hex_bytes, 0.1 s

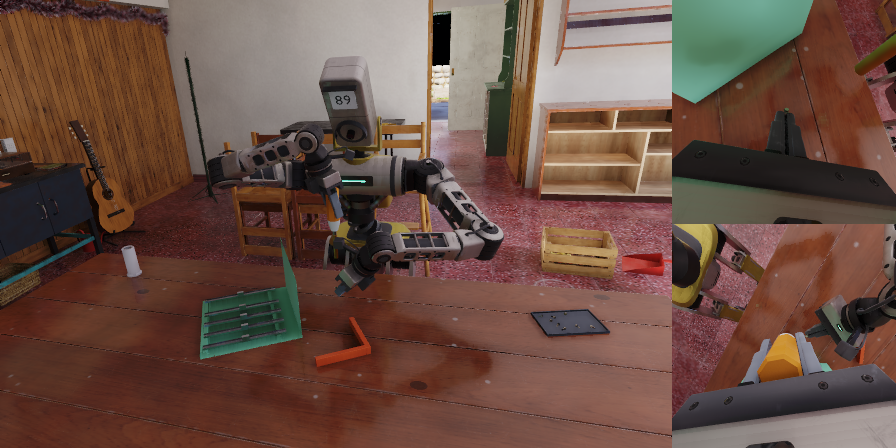R -28 388 1073, 23 97 12, 47 0 -88, 33. L -25 589 1001, -50 77 41, 62 -2 78, 2. Base. Camera 1417, -2 37 93, 100 6 0

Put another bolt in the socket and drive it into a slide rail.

7A68A98288028017ECCB781180F7E27AB9CE84EFFF800800800
